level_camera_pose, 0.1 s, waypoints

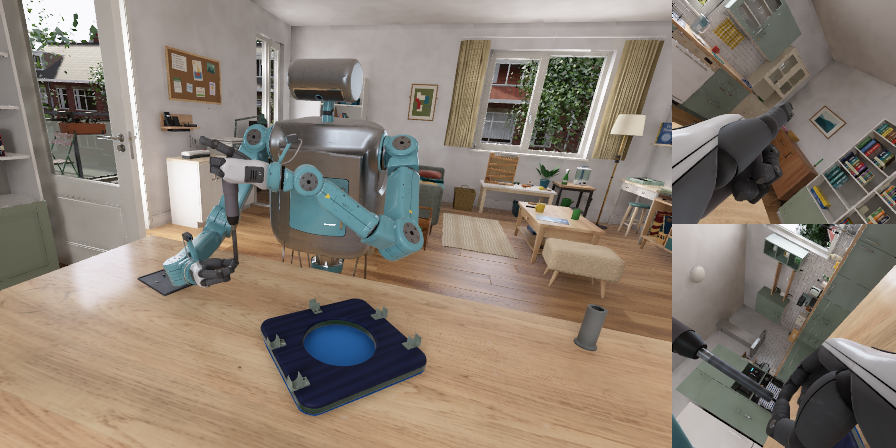R -204 340 702, 96 -29 3, 4 0 -100, 0, tips 18 40 106, 19 52 108, 6 44 67. L -275 108 734, -88 -5 48, 48 2 88, 0, tips 65 -95 80, 22 -33 65, 5 -30 61. Base. Camera 497, 2 30 95, 100 -7 0
R449585426596471503504500400000t500500500i500500500m500500500 L431527434412495548548502588000t500500500i500500500m500500500 B500500500

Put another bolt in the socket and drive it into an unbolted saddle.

R449585426596471504504499400000t500502499i501498498m500500499 L431526433410496544544502590000t498499500i500498496m501495497 B500499500
